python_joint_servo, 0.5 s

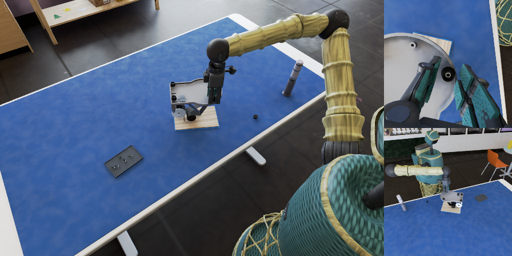R joints 151 58 43 116 -61 -86 -160, 602 -337 211, 0 1 -100, -42 91 1, 35. Torso joints 430. Base. Camera 395 410 981, 23 -57 -79, -92 -38 0
arm.servo_j([2.630, 1.019, 0.748, 2.033, -1.073, -1.497, -2.801])
arm.gripper.move(0.035)
torso.move(0.430)
base.move(0.000, 0.000, 0.000)

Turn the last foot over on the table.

arm.servo_j([2.623, 1.023, 0.750, 2.037, -1.080, -1.494, -2.798])
torso.move(0.465)
